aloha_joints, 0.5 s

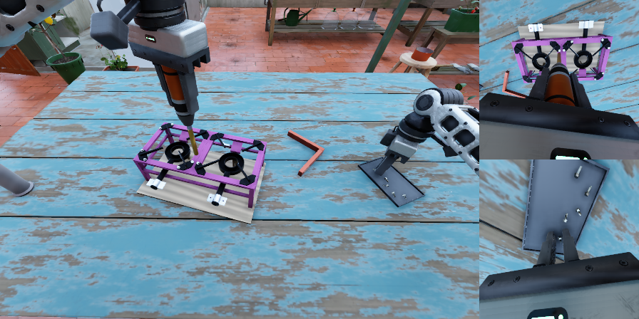R joints 42 50 -34 70 64 -100 -44, 462 -415 17, -12 10 -99, -75 64 15, 13. L joints 93 29 -70 100 97 -111 41, 416 100 274, 0 -1 -100, 53 85 0, 34. Torso joints 361. Base. Head 0 50. Camera 117 0 470, 64 0 -77, 0 -100 0
[1.630, 0.513, -1.221, 1.753, 1.696, -1.932, 0.716, 0.31, 0.739, 0.866, -0.596, 1.219, 1.119, -1.739, -0.772, 0.12, 0.361, 0.000, 0.000, 0.000, -0.001, 0.871]

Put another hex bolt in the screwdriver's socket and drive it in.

[1.632, 0.512, -1.220, 1.752, 1.698, -1.934, 0.717, 0.22, 0.733, 0.876, -0.590, 1.274, 1.105, -1.740, -0.737, 0.12, 0.362, 0.000, 0.000, 0.000, -0.001, 0.871]
